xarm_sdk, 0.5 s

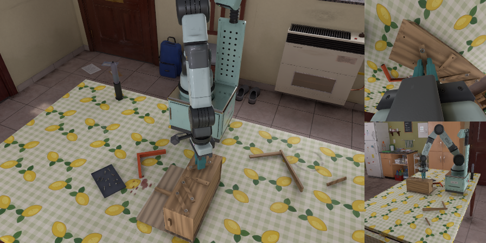R 346 130 939, 0 0 -100, 73 68 0, 12. Camera 1009 379 1735, -69 -33 -64, -42 91 -2
arm.set_servo_cartesian([345.7, 129.7, 939.4, 179.9, -0.3, 132.9])
arm.set_gripper_position(109)

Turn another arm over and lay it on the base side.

arm.set_servo_cartesian([346.6, 129.7, 926.5, 179.6, -0.6, 132.9])
arm.set_gripper_position(75)
